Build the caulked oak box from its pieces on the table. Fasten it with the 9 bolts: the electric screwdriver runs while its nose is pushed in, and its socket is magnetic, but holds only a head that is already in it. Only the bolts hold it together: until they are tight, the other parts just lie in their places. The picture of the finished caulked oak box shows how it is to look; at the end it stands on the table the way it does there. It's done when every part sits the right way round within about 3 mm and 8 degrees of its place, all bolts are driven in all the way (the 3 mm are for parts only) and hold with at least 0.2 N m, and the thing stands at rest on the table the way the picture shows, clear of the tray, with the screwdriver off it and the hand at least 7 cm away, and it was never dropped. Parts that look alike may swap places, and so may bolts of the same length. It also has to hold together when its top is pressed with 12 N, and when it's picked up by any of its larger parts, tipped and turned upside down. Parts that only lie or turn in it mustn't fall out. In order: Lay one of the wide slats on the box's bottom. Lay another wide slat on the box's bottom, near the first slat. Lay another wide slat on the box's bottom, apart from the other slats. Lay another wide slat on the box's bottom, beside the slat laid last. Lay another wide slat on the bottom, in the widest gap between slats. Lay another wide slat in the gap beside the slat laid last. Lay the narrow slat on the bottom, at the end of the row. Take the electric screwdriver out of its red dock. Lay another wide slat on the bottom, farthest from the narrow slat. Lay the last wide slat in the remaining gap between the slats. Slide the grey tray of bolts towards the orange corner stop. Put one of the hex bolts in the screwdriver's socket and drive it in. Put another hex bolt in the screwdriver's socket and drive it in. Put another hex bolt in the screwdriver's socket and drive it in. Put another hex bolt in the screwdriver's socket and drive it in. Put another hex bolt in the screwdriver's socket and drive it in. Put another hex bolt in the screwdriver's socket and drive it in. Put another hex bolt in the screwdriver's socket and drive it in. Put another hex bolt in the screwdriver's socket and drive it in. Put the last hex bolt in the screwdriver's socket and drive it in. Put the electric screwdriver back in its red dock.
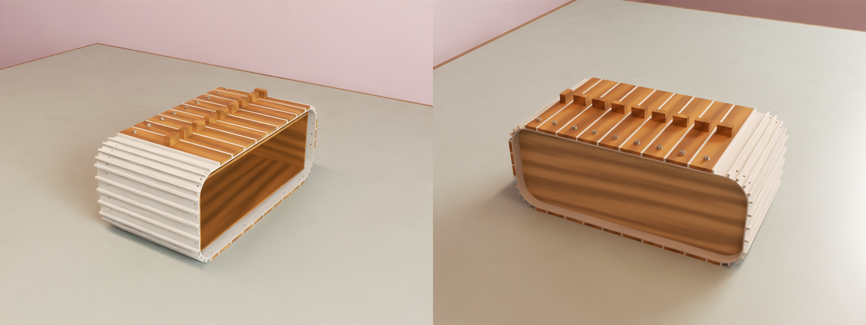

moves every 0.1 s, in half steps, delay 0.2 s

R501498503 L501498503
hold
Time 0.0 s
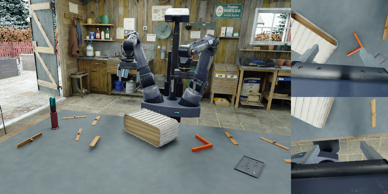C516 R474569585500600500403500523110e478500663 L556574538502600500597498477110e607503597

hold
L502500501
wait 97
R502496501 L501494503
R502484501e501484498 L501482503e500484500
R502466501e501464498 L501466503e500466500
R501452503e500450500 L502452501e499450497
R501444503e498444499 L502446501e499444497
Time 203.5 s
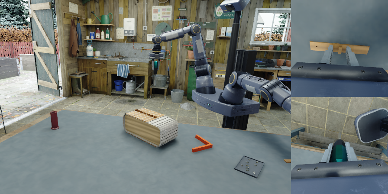C516 R523559665500600500600500508031e597480679 L681640426501600501575499566034e661557498

hold
hold
hold
hold
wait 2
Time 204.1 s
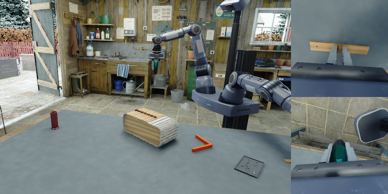C516 R523559665500600500600500508031e597480679 L681640426501600501575498566007e661557498

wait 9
L496488505
L489474510
L468460522
L450454536502500501500
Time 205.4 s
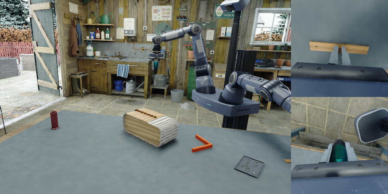C516 R523559665500600500600500508031e597480679 L680640426501600501575498566007e661556498

L431452549
L420456558502498501500
L413460559504498502500e430426536
L409462557504498502500
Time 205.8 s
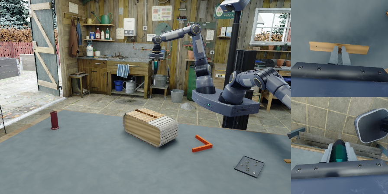C516 R523559665500600500600500508031e597480679 L670631433500600502575499566007e649540501

L408464556503498504500
L410468555
L408470554504498502500
L408472554504498502500
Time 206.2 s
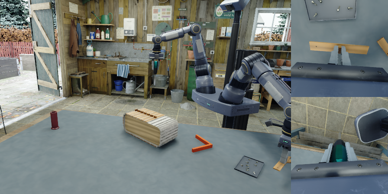C516 R523559665500600500600500508031e597480679 L651623445499600503574499567007e636524510

L411472553503498504500
L408472554503498504500
L410472555
L411472553504500502500
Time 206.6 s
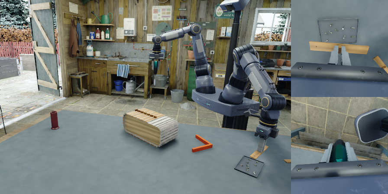C516 R523559665500600500600500508031e597480679 L630617456497600505574499568007e627514519

L412474552505498504500
L411476553e465484543
L409476557503498504500
L412476556504498502500
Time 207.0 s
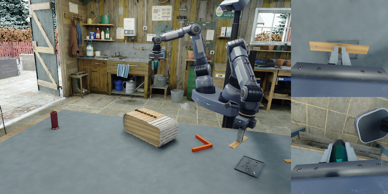C516 R523559665500600500600500508031e597480679 L611612467496600507573498569007e620508528

L412476556504498502500
L409478557503498504500
L406478555
L406478555503498504500
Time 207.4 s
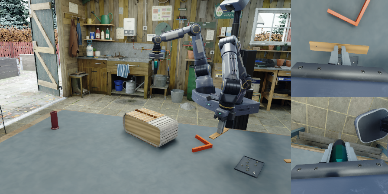C516 R523559665500600500600500508031e597480679 L589607481494599509572498570007e612504540

L408480554
L410482555503500504500
L412484556503498504500
L411484558503498504500
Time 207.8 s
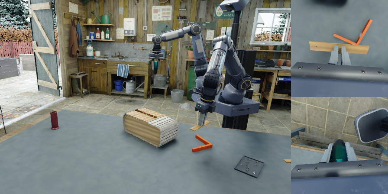C516 R523559666500600500600500508031e597480679 L571603491492599510571498571007e607504546

L410486560
L406490560501500503500
L409494557503498504500e460532530
L413500554
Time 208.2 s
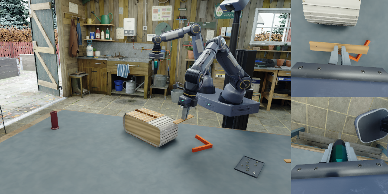C516 R523559666500600500600500508031e597480679 L551600503491599512570498571007e601507553

L423508546
L438514538
L464518521501500503500
L487516509
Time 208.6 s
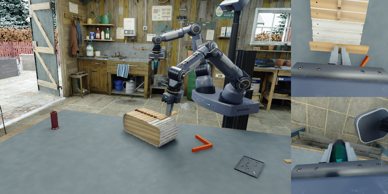C516 R523559666500600500600500508031e597480679 L532600515490599513570498572007e593514558

L497510501
hold
hold
hold
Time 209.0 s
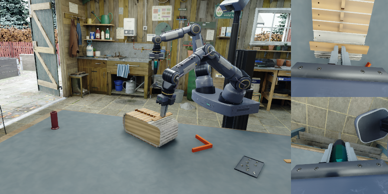C516 R523559666500600500600500508031e597480679 L527604517489599513570498572007e590518559

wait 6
L502506501
L502514501499498502500
L502520501
L501516503
L501512503
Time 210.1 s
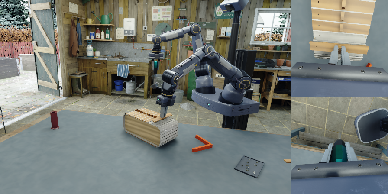C516 R523559666500600500600500508031e597480679 L527605517488599513569499572007e590518559

L504508502
L504504500
hold
L504500500
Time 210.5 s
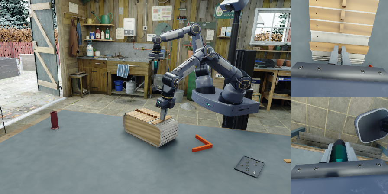C516 R523559666500600500600500508031e597480679 L527609518488598513569499572007e589519559

L505498498
L505498498497500496500
L504498497494500495500
L503500499491500491500
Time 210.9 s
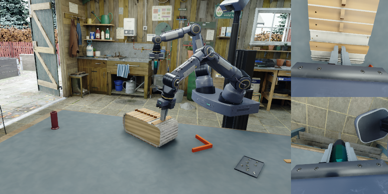C516 R523559666500600500600500508031e597480679 L527609517488598513569499572007e589519559

L503502499488500488500
L504502502487500485500
L502502501488500488500
L502502501493500492500
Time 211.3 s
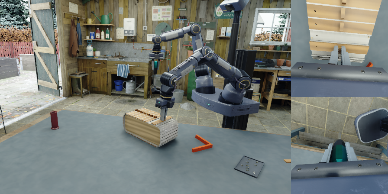C516 R523559666500600500600500508031e597480679 L527609517494600507569499572007e587521561

L502502501
hold
hold
hold
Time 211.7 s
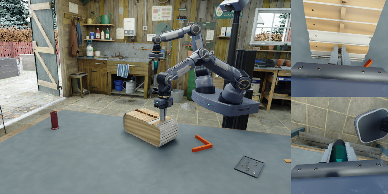C516 R523559666500600500600500508031e597480679 L527610517501600501569499572007e585524564

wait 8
L503500499504500502500
L503498499505500504500
L503498499
hold
L503500499
